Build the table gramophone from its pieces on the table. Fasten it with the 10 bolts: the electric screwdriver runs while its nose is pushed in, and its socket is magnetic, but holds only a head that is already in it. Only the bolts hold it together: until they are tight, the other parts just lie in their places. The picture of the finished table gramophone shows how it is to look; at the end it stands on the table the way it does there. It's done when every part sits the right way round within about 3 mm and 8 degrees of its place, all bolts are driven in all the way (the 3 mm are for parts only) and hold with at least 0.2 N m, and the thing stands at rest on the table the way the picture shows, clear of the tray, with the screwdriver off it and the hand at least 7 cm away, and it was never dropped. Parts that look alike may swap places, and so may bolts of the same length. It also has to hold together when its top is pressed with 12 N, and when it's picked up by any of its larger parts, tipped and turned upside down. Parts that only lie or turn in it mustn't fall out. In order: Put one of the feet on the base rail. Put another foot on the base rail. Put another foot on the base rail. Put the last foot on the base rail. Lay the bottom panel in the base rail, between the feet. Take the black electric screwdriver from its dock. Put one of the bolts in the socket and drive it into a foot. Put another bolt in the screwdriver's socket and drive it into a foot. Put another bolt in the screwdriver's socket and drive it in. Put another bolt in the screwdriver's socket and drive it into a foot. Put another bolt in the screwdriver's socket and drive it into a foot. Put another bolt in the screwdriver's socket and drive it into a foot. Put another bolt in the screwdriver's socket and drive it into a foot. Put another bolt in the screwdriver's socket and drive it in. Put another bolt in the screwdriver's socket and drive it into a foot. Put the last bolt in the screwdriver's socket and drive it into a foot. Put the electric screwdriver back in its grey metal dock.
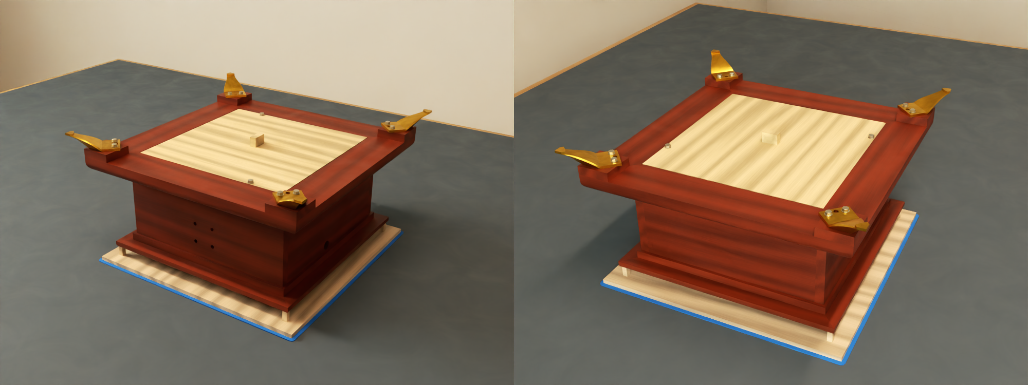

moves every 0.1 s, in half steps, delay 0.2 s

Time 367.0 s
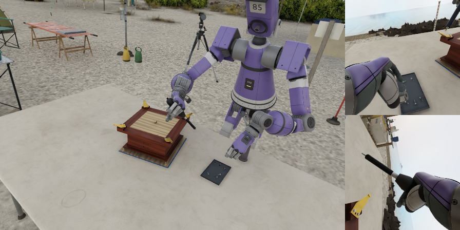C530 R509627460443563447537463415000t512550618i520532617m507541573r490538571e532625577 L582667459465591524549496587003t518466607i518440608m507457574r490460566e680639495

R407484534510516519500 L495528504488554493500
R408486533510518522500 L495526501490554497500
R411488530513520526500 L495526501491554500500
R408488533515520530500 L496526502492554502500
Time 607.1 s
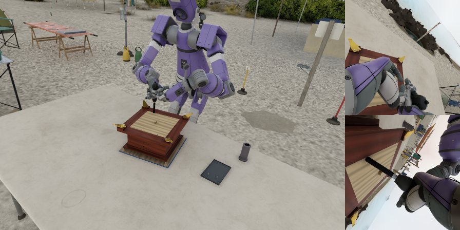C530 R483629516453512413588507453000t512551618i520532617m507541572r490539569e457633635 L496620516428535561544454578003t518466606i518440608m507456574r490460566e590625554

hold
hold
hold
hold
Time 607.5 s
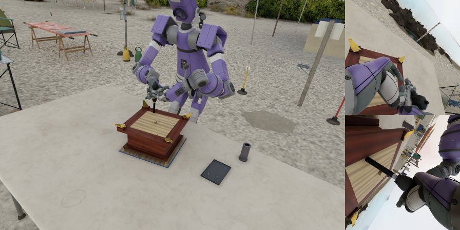C530 R483629516453512413588507454000t512551618i520532617m507541572r490539569e457633636 L496620516428535561544454578003t518466606i518440608m507456574r490460566e590625554

hold
hold
R500504500
R500496500
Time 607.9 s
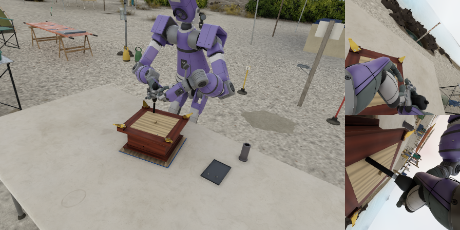C530 R483629516453512413588507454000t512551618i520532617m507541572r490539569e457633636 L496620516428535561544454578003t518466606i518440608m507456574r490460566e590625554

R500488500
R500482500
R503476499
R503474499
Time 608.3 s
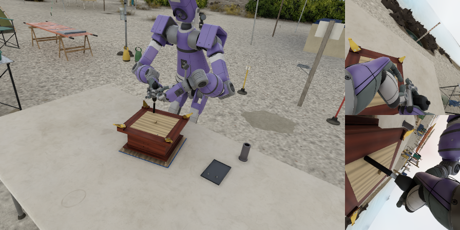C530 R483627516453512413588508453000t512551618i520532617m507541572r490539569e457632635 L496620515428535561544454578003t518466606i518440608m507456574r490460566e590625554

R502484501
hold
hold
hold
